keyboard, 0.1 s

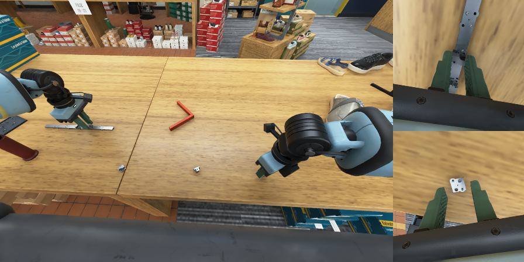R 229 439 164, 0 100 0, 91 0 42, 34. L -477 449 377, 0 100 0, -5 0 -100, 19. Base. Camera 1236, 0 80 60, 100 0 0

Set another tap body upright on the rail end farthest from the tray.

L> x19
